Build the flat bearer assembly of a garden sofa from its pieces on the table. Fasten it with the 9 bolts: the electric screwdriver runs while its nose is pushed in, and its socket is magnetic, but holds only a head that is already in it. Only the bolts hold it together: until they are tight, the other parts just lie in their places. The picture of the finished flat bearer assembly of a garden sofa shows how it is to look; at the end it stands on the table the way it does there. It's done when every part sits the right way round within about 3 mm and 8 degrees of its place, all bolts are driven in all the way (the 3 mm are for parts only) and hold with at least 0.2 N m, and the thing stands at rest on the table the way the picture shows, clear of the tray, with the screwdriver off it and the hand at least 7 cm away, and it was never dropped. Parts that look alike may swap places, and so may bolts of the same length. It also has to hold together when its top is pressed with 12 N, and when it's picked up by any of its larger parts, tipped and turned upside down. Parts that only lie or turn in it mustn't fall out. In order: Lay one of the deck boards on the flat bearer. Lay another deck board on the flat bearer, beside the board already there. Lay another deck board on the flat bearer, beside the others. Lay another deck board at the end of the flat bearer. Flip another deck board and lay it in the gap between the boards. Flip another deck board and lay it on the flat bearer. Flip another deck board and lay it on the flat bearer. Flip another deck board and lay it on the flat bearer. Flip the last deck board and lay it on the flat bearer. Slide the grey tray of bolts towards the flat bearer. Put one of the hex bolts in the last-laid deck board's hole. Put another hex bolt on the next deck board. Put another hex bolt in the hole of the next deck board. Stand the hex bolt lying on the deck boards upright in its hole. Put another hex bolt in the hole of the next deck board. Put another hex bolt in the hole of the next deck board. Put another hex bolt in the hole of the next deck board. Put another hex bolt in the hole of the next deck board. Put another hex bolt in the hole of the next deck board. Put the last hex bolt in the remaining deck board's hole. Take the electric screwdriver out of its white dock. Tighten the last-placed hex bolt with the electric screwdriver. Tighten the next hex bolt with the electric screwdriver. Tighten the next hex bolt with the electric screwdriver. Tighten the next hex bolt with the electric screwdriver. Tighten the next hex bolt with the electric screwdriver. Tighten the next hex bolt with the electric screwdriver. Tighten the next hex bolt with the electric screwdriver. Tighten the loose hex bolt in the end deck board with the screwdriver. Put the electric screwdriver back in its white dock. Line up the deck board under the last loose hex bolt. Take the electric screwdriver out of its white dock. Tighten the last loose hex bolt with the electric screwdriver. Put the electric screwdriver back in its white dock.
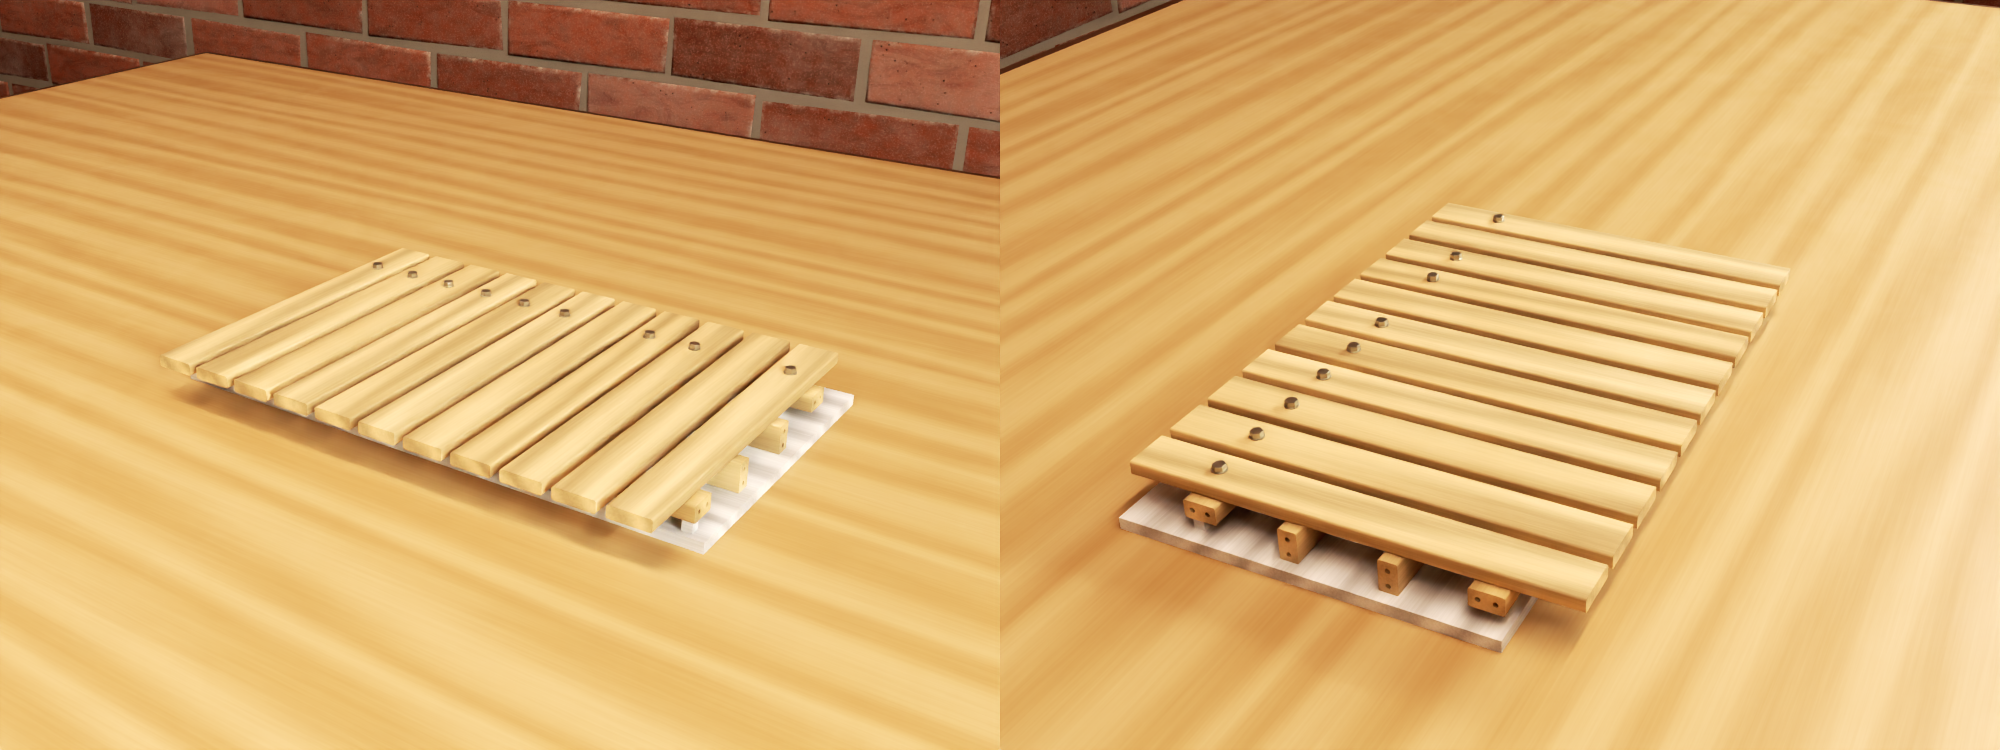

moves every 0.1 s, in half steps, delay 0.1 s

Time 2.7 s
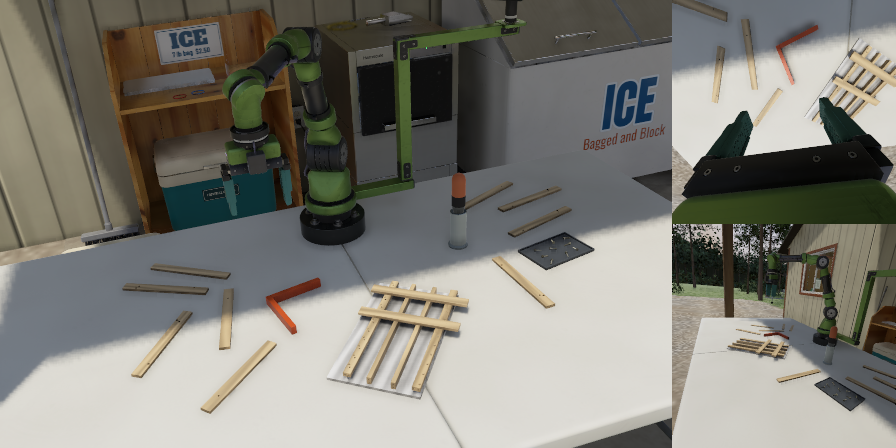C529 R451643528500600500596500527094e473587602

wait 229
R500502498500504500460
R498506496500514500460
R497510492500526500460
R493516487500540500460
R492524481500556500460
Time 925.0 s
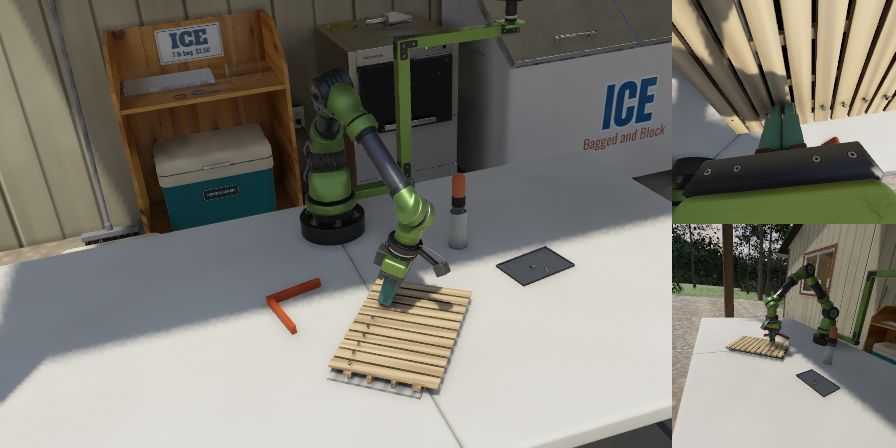C529 R508705530472595511463500407006e488603574

hold
hold
hold
hold
R500504500
hold
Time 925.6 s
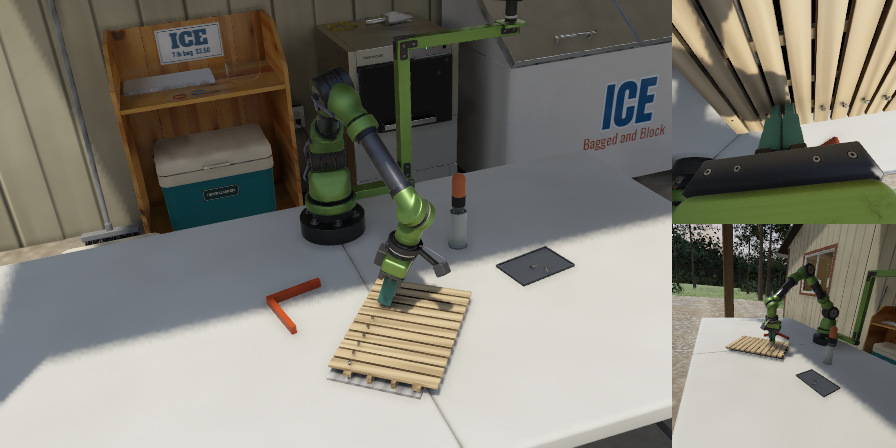C529 R508705530472595511463500407006e488603574

hold
hold
R502500500
R502498500
hold
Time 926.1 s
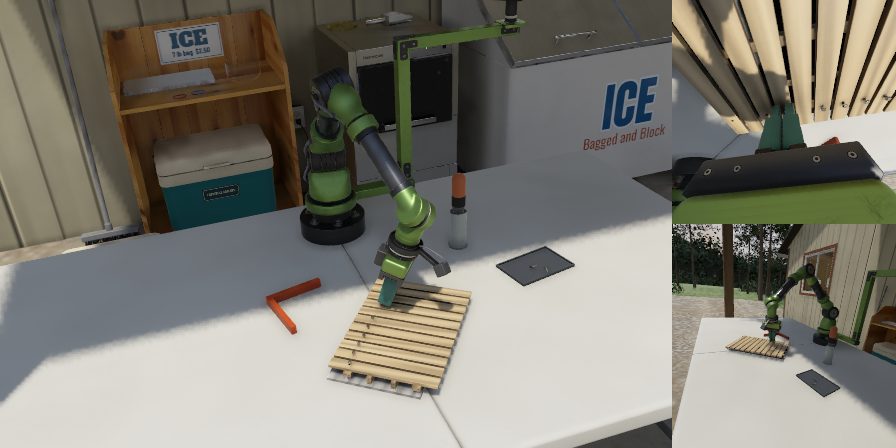C529 R508705530472595511463500407006e488603574

R500498500
hold
R500502498
R500506498
hold
hold
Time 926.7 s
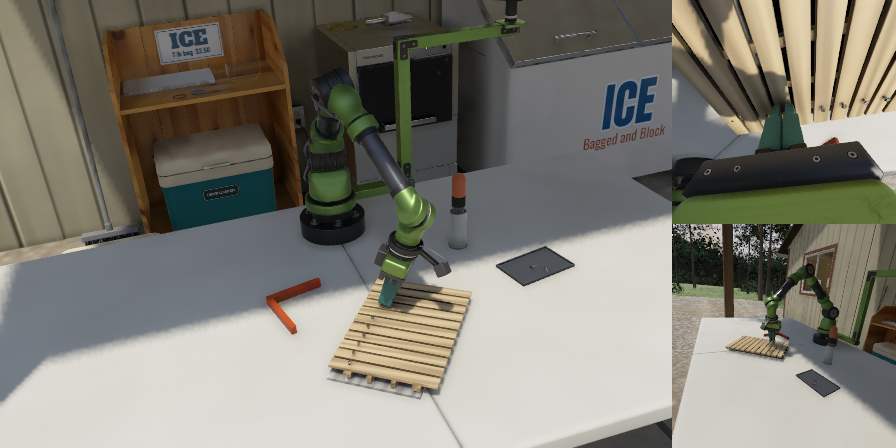C529 R508705529472595511463500407006e488603574

hold
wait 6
R502502500
R502506500
hold
hold
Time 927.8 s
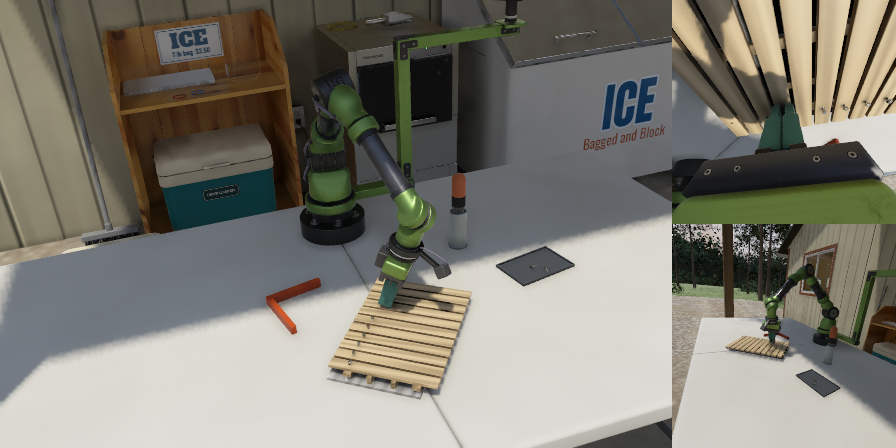C529 R508706529472595511463500407006e488604573

hold
hold
hold
hold
hold
hold
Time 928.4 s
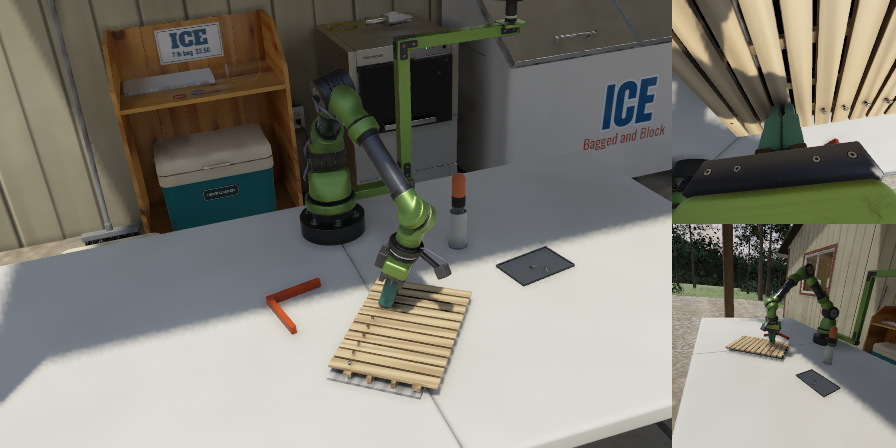C529 R508706529472595511463500407006e488604573

hold
R500500500
hold
hold
hold
hold
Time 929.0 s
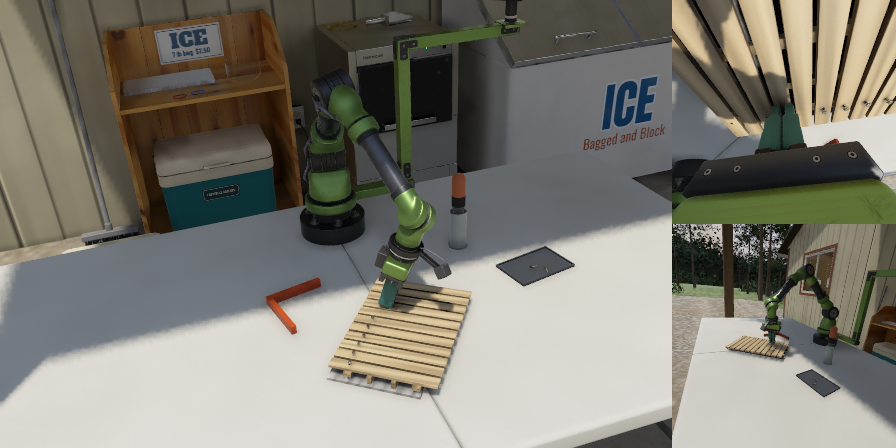C529 R508706529472595511463500407006e488604574

hold
hold
hold
hold
hold
R498500500
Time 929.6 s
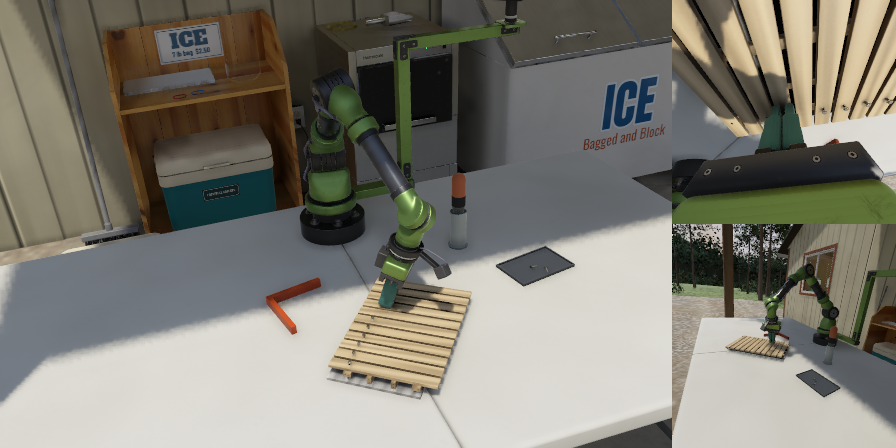C529 R508706529472595511463500407006e488604574

hold
hold
hold
hold
hold
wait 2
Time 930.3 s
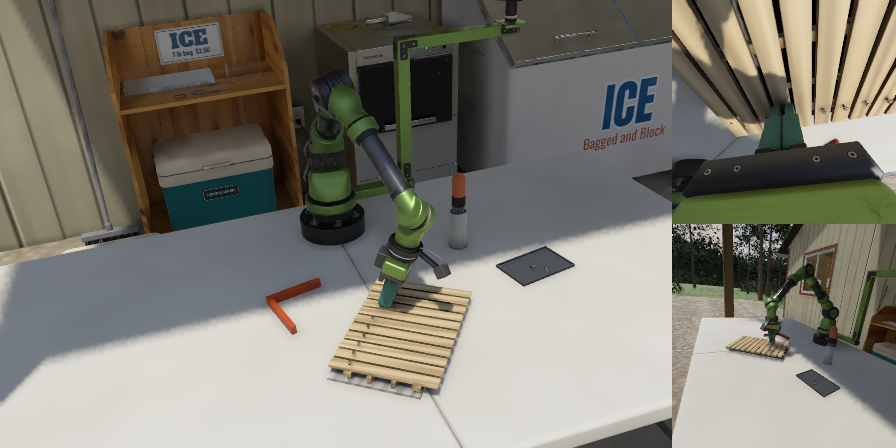C529 R508706529472595511463500407006e488604574

hold
R500500500500500500509
hold
hold
hold
hold
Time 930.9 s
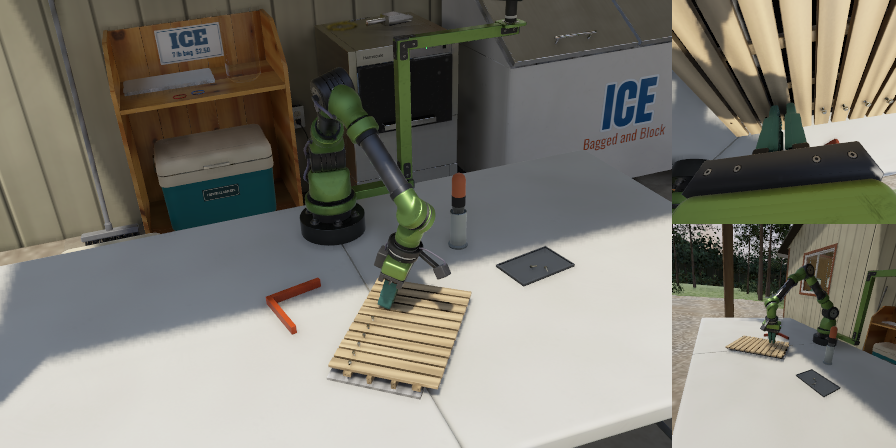C529 R508706529472595511463500407015e488604574

hold
hold
hold
hold
hold
